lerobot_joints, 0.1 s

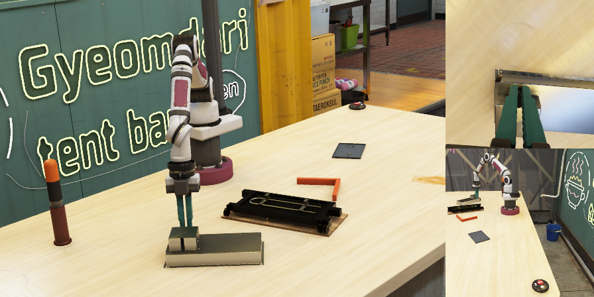R joints 47 49 84 -12 46 -13, 344 -365 50, 9 -9 -99, 72 69 0, 6. Camera 1545 -1274 748, -72 63 -31, 67 74 -7
{"j1.pos": 46.9, "j2.pos": 49.4, "j3.pos": 84.0, "j4.pos": -11.7, "j5.pos": 45.8, "j6.pos": -12.8, "grip.pos": 8}

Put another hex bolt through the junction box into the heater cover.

{"j1.pos": 47.0, "j2.pos": 49.5, "j3.pos": 83.5, "j4.pos": -11.8, "j5.pos": 46.2, "j6.pos": -13.1, "grip.pos": 5}
